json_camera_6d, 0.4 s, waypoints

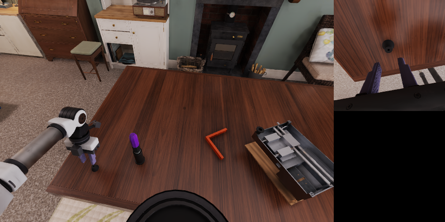R -329 207 649, -5 83 55, 98 13 -12, 34. Base. Head 10 48. Camera 705, 0 -67 -74
{"arm": {"position": [-0.329, 0.207, 0.649], "rotation": [0.168, -0.536, 0.827, 0.985, 0.131, -0.116], "gripper": 0.034}, "base": [0.000, 0.000, 0.000], "head": [0.169, 0.839]}

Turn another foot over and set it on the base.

{"arm": {"position": [-0.326, 0.225, 0.683], "rotation": [0.137, -0.098, 0.986, 0.983, 0.132, -0.123], "gripper": 0.034}, "base": [0.000, 0.000, 0.000], "head": [0.168, 0.839]}
